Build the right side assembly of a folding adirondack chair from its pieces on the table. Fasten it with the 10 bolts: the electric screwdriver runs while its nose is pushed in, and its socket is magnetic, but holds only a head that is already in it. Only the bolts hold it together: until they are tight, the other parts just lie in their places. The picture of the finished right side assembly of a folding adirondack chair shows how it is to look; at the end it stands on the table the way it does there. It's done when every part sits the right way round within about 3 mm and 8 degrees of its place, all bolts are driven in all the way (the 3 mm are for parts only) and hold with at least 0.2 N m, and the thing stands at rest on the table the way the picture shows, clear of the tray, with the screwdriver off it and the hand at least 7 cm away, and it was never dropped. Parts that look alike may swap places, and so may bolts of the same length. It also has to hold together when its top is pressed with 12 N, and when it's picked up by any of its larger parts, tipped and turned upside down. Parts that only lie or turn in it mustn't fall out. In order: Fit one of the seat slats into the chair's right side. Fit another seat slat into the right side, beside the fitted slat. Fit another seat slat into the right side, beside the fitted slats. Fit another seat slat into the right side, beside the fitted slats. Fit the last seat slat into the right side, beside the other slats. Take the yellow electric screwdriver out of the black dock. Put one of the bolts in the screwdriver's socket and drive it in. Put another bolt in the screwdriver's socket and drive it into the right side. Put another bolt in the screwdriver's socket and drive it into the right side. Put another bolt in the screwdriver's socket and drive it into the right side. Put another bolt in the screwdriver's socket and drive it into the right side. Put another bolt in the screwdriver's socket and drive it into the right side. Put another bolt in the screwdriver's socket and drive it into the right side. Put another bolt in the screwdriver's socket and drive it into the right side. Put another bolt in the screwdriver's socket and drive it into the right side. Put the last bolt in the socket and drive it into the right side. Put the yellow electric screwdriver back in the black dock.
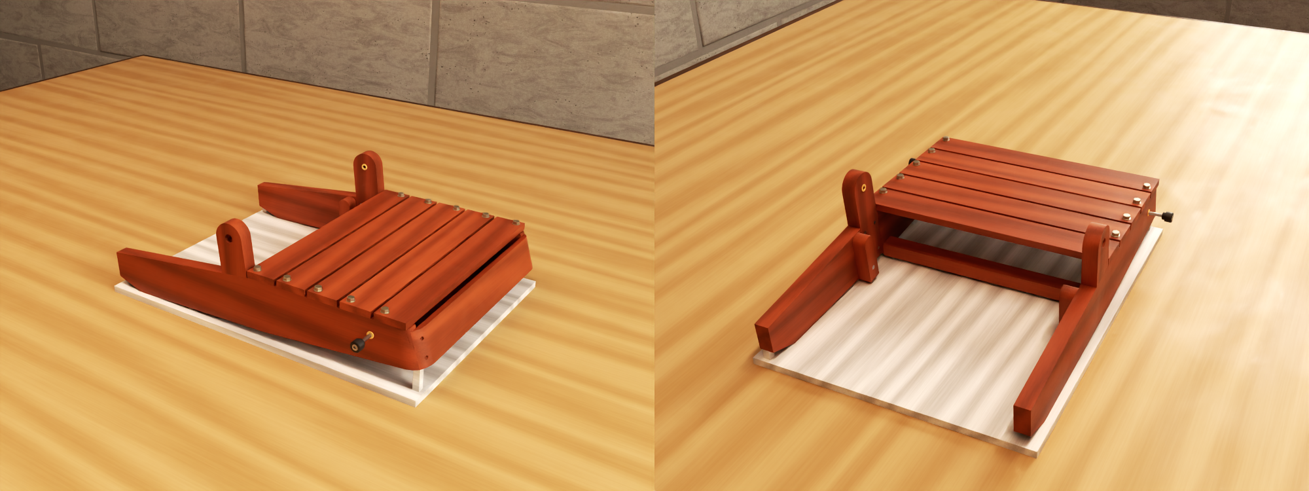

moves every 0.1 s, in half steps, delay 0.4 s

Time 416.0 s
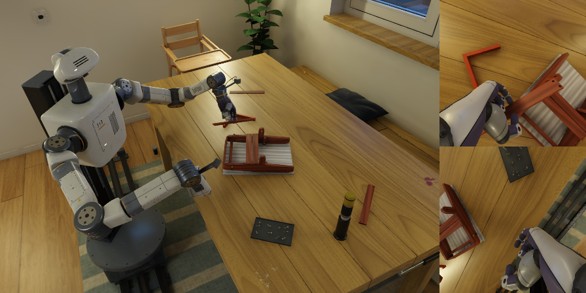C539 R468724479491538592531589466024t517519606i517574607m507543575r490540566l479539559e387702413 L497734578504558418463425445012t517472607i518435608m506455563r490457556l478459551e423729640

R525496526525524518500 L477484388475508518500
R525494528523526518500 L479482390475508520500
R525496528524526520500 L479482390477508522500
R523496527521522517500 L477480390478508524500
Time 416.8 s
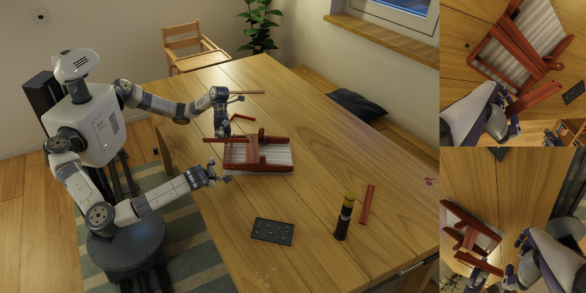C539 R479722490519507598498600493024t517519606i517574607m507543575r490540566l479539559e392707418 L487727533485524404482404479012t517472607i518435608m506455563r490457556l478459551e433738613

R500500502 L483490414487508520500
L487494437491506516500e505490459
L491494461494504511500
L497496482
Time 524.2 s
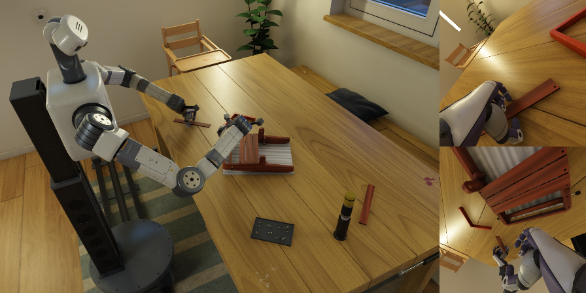C539 R490716557463500593492600497025t516519606i516575607m507544574r490541566l478539559e458700448 L442761623500600500467500405025t516481608i517426608m506456567r490459560l478460554e363691638

Lm500500501r500500502
Ll500500501
hold
Ll501501501
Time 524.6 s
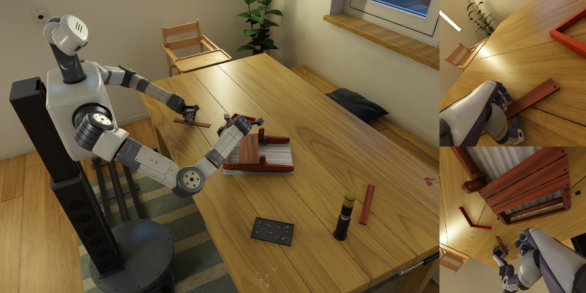C539 R490716557463500593492600497025t516519606i516575607m507544574r490541566l478539559e458700448 L442761623500600500467500405025t516481607i517426608m506456574r490460564l478460558e363691638

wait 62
L500496500
L502492500
L502482500
L500474500
L500466500500504500500
L502464500500510500500
L500470500500518502500
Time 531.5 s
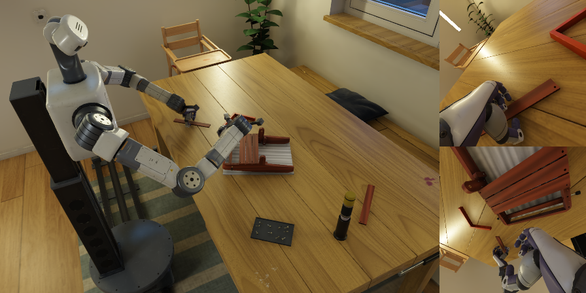C539 R490716557463500593492600497025t516519606i516575607m507544574r490541566l478539559e458700448 L442761623500600500467500405025t516481607i517426608m506456574r490460566l479461559e363691638

L500478500500526502500e485474517
L500486500500534500500
L500490502500540500500
L498494500500542500500
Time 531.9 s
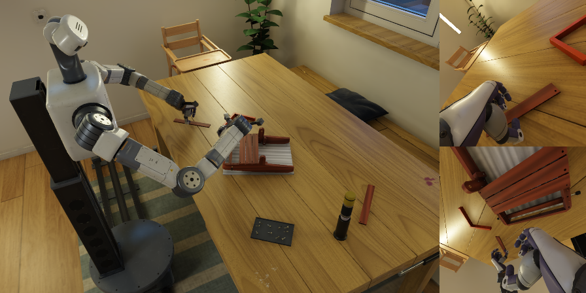C539 R490716557463500593492600497025t516519606i516575607m507544574r490541566l478539559e458700448 L442755622500600500465500406025t516481607i517425608m506456574r490460566l479461559e362689639

L498492500500540500500
L500492500500540498500
L500494500500540498500
L500494500498542500500
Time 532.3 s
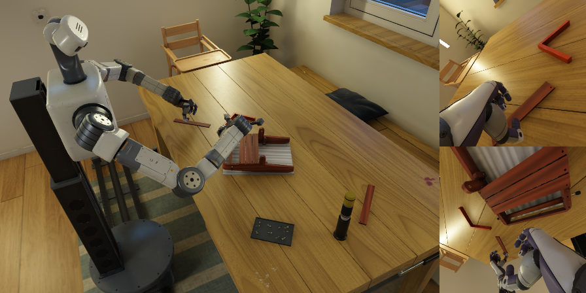C539 R490716557463500593492600497025t516519606i516575607m507544574r490541566l478539559e458701448 L442751622499600500445500416025t516481607i517425608m506456574r490460566l479461559e358684642

L502494500498542500500
L502492500500540500500
L500492500500540500500e481472509
L500492500500542500500
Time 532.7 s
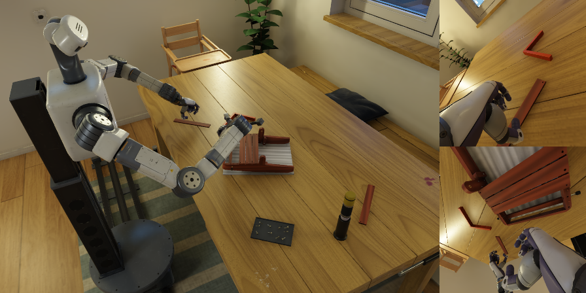C539 R490716557463500593492600497025t516519606i516575607m507544574r490541566l478539559e458700448 L442750623500600501424500435025t516481607i517425608m506456574r490460566l479461559e352679645

L500492502500542498500
L500494500500540498500
L500494500498540500500
L502492498498540500500
